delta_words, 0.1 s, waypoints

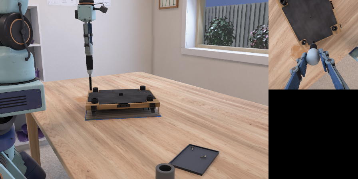R -207 95 1203, 0 100 2, -4 2 -100, 35. Base. Camera 375, 0 24 97, 100 1 0

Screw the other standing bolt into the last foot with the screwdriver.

R left 2 down 7 away 2 tipaway 0 close 35 B500500500
